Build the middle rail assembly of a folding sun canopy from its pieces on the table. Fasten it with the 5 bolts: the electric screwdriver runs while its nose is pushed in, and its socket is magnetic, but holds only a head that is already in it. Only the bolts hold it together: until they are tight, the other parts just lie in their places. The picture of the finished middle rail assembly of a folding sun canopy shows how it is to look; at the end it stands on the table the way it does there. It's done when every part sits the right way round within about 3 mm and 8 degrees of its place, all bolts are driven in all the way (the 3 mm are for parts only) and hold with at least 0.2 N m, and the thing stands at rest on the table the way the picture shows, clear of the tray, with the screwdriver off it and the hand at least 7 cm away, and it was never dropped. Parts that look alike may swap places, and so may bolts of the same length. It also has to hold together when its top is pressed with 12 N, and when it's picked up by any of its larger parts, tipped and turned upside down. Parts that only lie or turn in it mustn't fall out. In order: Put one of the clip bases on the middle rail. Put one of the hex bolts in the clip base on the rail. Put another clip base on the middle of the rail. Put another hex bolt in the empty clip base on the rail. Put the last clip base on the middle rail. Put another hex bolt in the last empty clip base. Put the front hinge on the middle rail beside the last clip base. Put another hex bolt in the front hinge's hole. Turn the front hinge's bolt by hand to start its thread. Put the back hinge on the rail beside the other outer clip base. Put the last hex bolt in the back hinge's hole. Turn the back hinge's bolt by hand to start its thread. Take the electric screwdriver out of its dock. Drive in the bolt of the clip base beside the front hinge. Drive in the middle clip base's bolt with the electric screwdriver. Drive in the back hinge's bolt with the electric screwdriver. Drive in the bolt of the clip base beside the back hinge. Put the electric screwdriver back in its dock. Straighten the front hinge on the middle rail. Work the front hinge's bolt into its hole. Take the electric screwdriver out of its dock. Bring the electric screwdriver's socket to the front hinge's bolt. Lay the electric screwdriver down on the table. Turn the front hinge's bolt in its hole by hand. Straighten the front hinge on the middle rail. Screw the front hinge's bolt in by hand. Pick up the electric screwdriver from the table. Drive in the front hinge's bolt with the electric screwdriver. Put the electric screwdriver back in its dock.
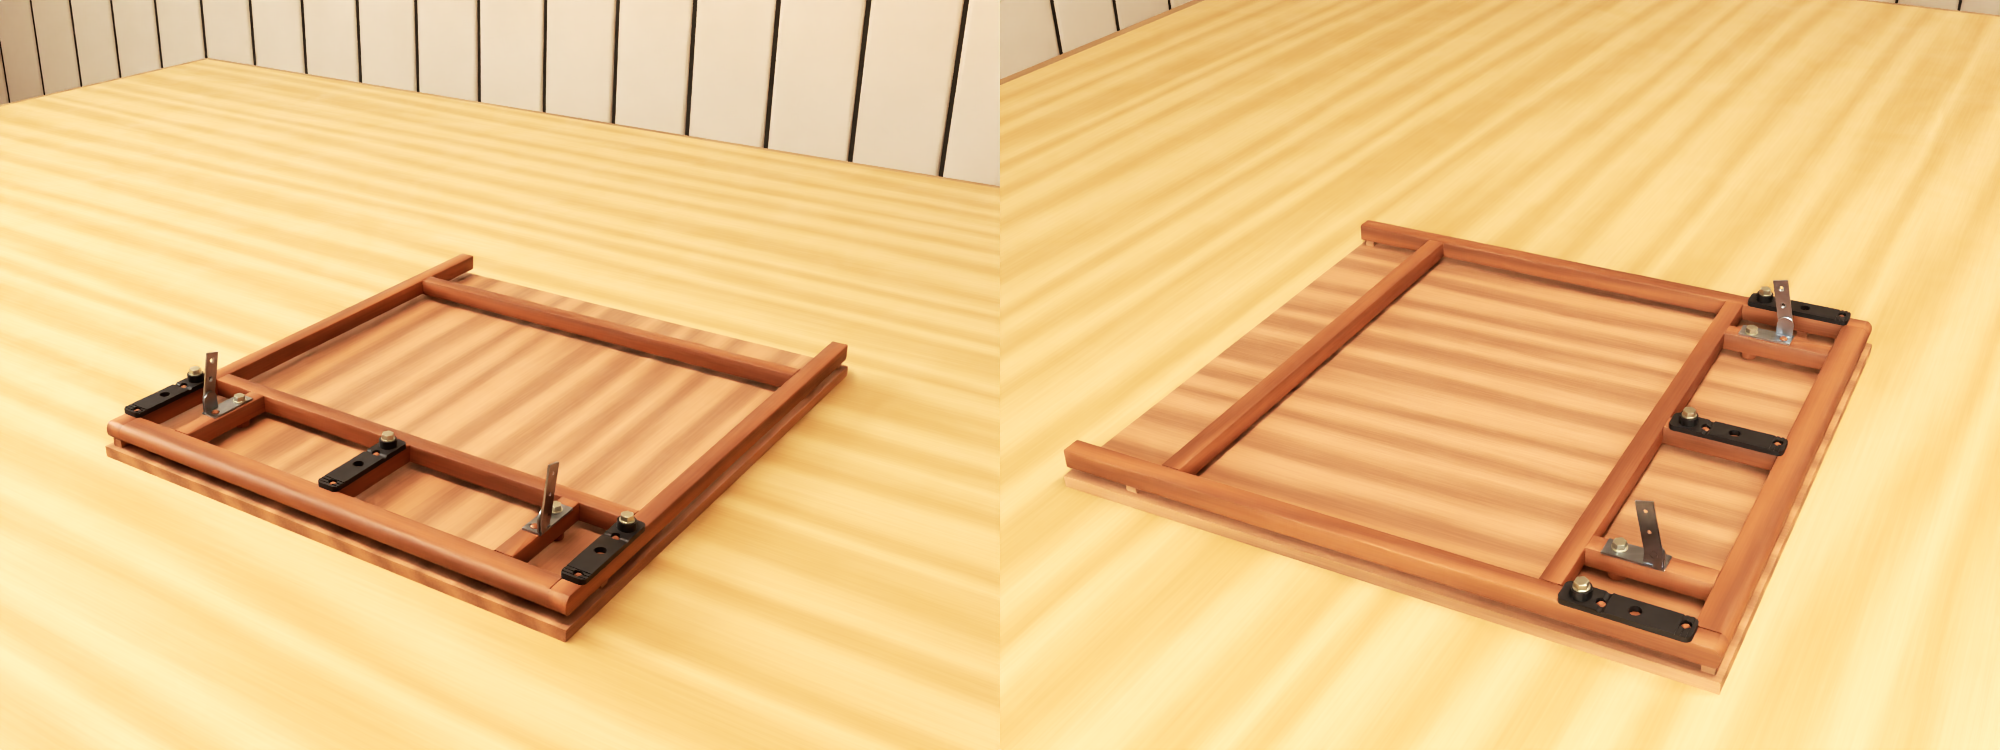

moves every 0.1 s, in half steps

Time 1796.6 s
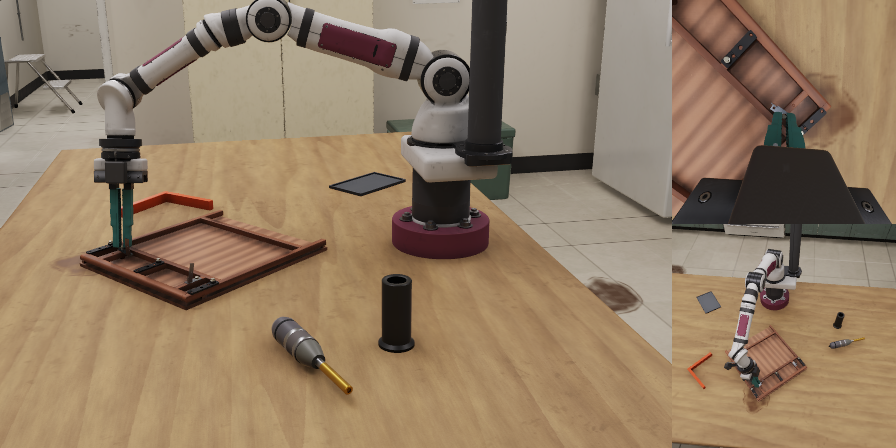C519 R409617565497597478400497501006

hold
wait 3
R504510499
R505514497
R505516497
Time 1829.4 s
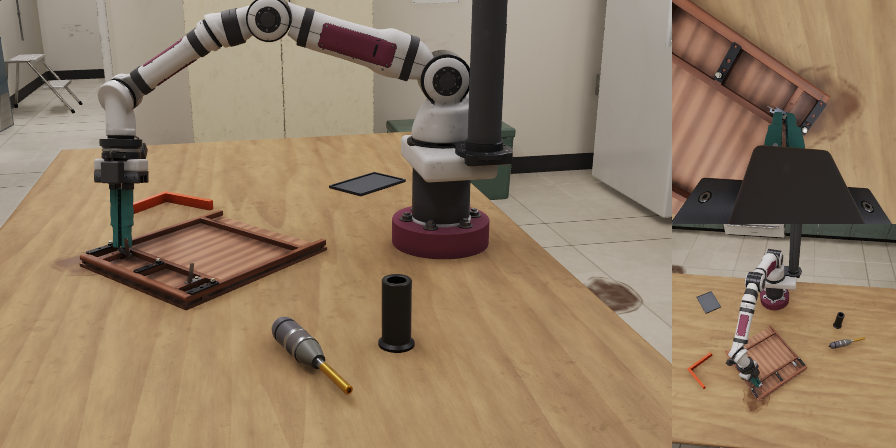C519 R409617564496597477402502522005

hold
R503526497502496498500
hold
hold
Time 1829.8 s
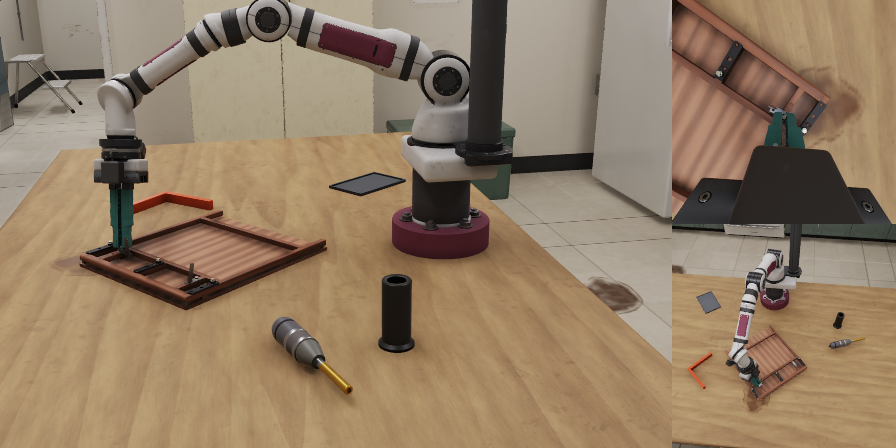C519 R409617564497597477402501520005

R503526497500498500500
R503526497500496500500
hold
R503526495502496498500
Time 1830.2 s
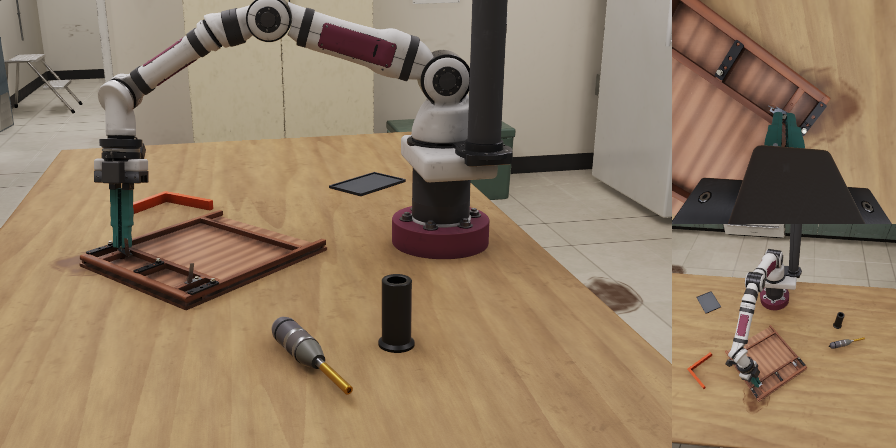C519 R409617564496597477402501519005

hold
R503526497502496500500
hold
hold
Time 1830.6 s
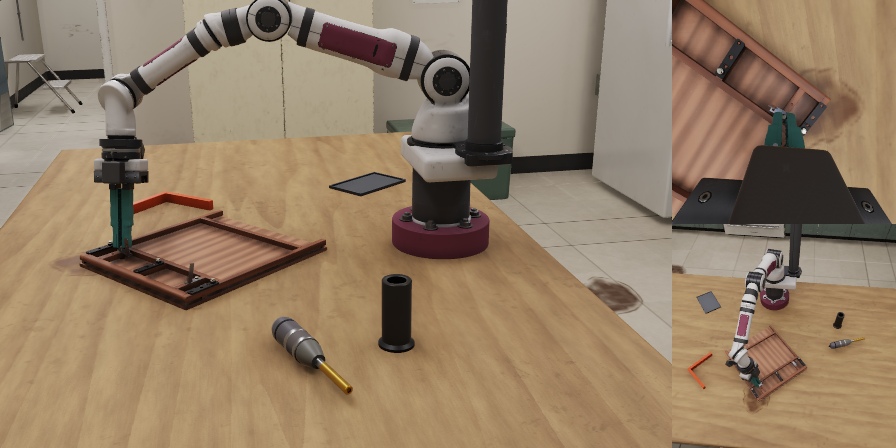C519 R409617564496597477401500517005

R503526497500496498500
hold
R503526497502496500500
R503524497
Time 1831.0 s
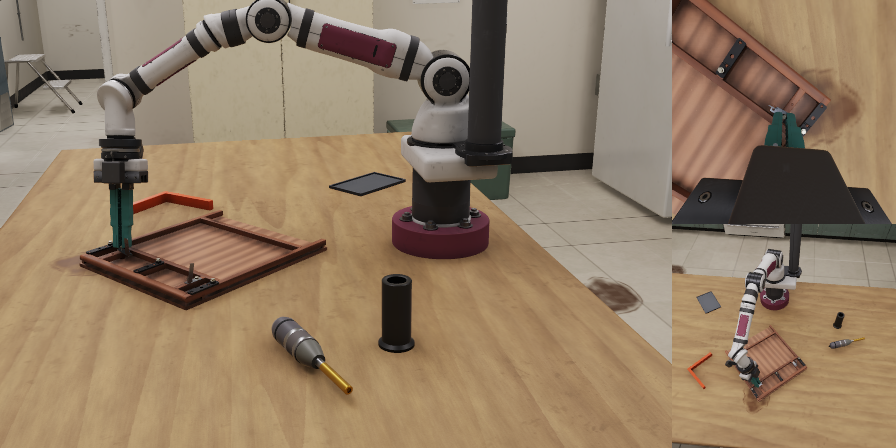C519 R409617564497597477401500515005

hold
hold
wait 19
R503524497500498498500
hold
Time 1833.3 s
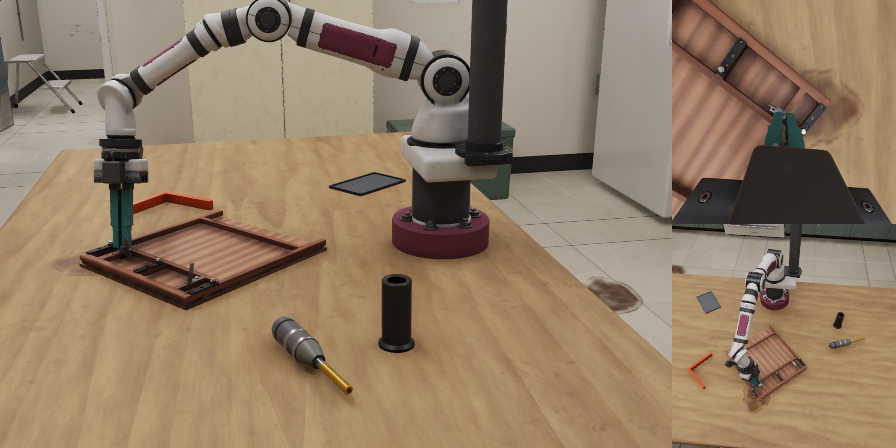C519 R409617564497597477401500514005

R505524497502496500500
R505524497502496500500
hold
R505524497500496498500
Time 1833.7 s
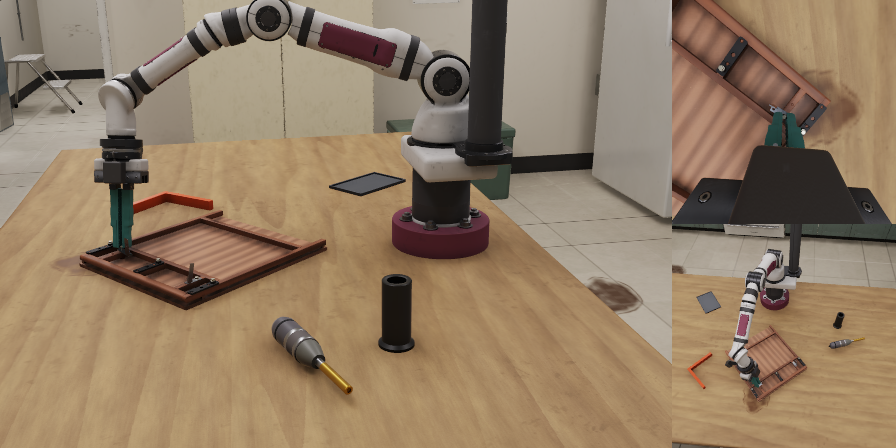C519 R409617564496597477401499513005

hold
hold
R503524497502496498500
hold
